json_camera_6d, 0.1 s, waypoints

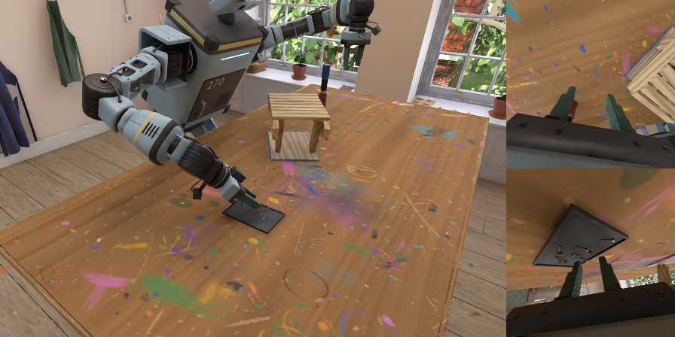R 0 89 901, 67 52 53, -28 -49 83, 30. L 400 -427 1309, -2 87 49, -91 19 -37, 52. Base. Camera 563, 2 -86 -50
{"right": {"position": [0.000, 0.089, 0.901], "rotation": [-0.690, 0.701, 0.181, -0.275, -0.486, 0.830], "gripper": 0.030}, "left": {"position": [0.400, -0.427, 1.309], "rotation": [0.420, 0.457, -0.784, -0.907, 0.192, -0.374], "gripper": 0.052}, "base": [0.000, 0.000, 0.000]}

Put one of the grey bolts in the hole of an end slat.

{"right": {"position": [0.000, 0.088, 0.900], "rotation": [-0.689, 0.701, 0.182, -0.276, -0.486, 0.829], "gripper": 0.014}, "left": {"position": [0.400, -0.427, 1.309], "rotation": [0.420, 0.457, -0.784, -0.907, 0.192, -0.374], "gripper": 0.052}, "base": [0.000, 0.000, 0.000]}
